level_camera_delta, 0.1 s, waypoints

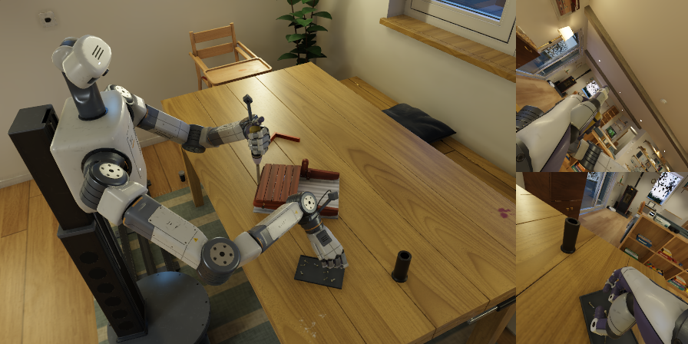R 171 991 763, 18 98 10, 49 0 -87, 15, tips 17 26 106, 17 69 107, 6 44 73, -10 40 65, -21 39 59. L -87 623 912, -53 -24 -81, -84 24 48, 0, tips 67 -95 79, 22 -50 88, 5 -46 83, -11 -42 79, -29 -46 75. Base. Camera 1037, -4 63 78, 100 7 0

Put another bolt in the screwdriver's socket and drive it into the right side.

R498513498500501500493t501505499i501495499m500500499r500500498l501500498 L500500500500499500500t498499501i500501496m500500496r500500496l500501498 B500500500
